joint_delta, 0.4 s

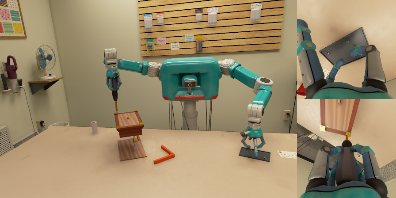R joints 79 91 -58 95 -75 104 -55, 421 -467 367, -1 0 -100, -18 -98 0, 25, tips 0 -19 122, 19 0 122, 0 19 123, -18 0 122. L joints 60 46 -64 65 -104 79 -67, 552 328 46, 0 0 -100, -11 -99 0, 21, tips 0 17 111, 96 0 109, 0 -17 111, -93 0 112. Torso joints 453. Base. Camera 1654 -11 643, -95 -19 -27, -17 98 -7

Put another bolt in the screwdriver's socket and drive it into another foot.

R497501500503500497501485t501525485i466497476m505466476r529497481 L499501500501500499500499t500499500i500500500m500500500r497500497 B500500500
